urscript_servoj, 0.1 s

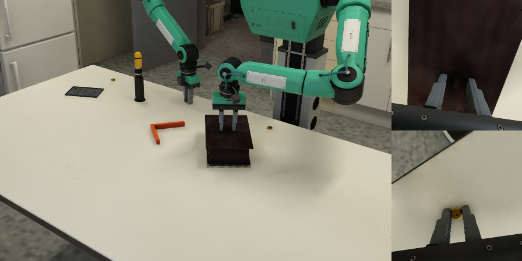R joints 39 75 -100 132 -145 60 -86, 243 -334 13, 0 0 -100, 34 94 0, 19. L joints 56 22 -82 102 58 -91 114, 484 25 92, 0 0 -100, 60 -80 0, 33. Torso joints 716. Base. Camera 1791 862 860, -71 -53 -45, -60 80 1
servoj([0.6833, 1.3125, -1.7425, 2.3053, -2.5377, 1.0495, -1.5013]) # right
rq_move(211) # right
servoj([0.9745, 0.3904, -1.4319, 1.7845, 1.0133, -1.5912, 1.9906]) # left
rq_move(180) # left
set_torso([0.716])
set_base([0.000, 0.000, 0.0000])

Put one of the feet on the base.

servoj([0.6896, 1.3204, -1.7378, 2.3200, -2.5289, 1.0593, -1.5043]) # right
rq_move(255) # right
servoj([0.9814, 0.3907, -1.4246, 1.7945, 1.0217, -1.6038, 1.9952]) # left
